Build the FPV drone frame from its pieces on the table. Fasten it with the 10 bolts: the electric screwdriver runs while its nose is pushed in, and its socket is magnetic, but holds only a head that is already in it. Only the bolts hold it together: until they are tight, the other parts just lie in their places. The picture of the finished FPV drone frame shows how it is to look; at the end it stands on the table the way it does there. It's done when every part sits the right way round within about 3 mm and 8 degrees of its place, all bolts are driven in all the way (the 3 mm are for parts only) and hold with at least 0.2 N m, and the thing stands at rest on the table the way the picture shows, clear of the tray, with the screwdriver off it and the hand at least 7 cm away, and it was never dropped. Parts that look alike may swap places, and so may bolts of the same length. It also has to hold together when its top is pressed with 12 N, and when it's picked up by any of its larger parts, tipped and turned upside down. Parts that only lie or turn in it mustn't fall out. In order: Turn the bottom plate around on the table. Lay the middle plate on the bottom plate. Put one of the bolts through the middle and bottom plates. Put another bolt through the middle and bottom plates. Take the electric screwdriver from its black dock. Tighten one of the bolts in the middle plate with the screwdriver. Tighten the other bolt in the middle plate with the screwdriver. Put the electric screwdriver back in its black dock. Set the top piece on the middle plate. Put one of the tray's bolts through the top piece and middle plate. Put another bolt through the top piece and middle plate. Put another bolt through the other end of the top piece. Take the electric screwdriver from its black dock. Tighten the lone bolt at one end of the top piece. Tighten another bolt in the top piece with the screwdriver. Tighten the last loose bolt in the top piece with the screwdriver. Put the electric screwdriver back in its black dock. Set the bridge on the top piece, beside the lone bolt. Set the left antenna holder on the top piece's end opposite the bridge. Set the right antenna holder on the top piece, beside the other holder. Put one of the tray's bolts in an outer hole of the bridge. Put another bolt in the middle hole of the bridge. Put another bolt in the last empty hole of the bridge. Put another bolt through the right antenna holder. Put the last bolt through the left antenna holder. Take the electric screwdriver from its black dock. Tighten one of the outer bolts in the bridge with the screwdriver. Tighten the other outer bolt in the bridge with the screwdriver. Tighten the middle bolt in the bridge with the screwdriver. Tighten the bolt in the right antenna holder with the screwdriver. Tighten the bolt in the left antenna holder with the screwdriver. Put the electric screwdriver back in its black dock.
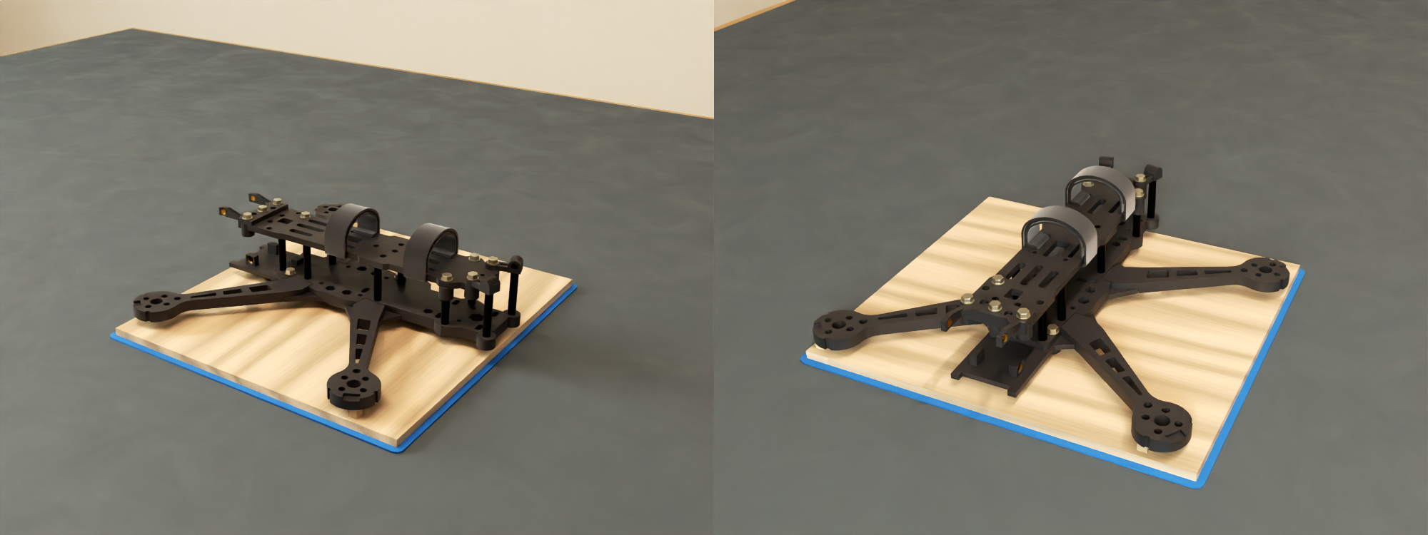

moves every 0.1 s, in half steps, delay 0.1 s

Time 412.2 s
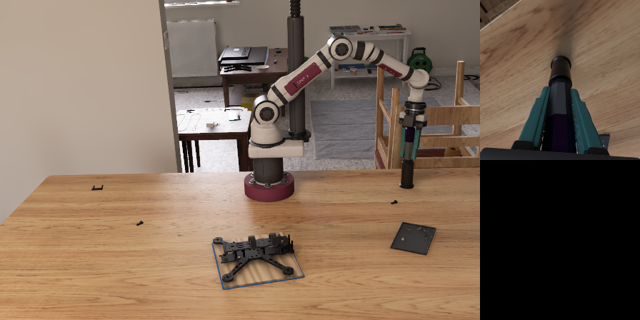C523 R626683672489599487579500438028

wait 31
R501498498
R501492498
R501482498
R500468500
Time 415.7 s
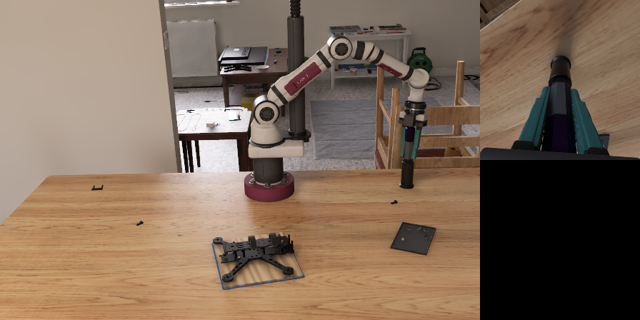C523 R626681672489599487579500438028

R499454502501500503500
R502442501
R501436498
R501432496
